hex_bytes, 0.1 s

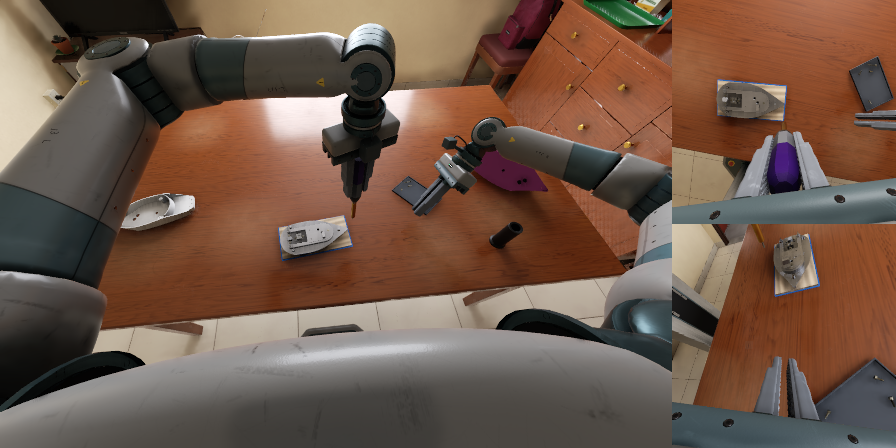R 249 609 403, -51 79 -33, -4 36 93, 10. L 43 429 345, 0 100 0, 90 0 44, 29. Base. Camera 689, 0 86 50, 100 0 0

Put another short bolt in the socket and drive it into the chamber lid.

7AB8667DD77067E8F3EC784770F87180580987ED9F800800800
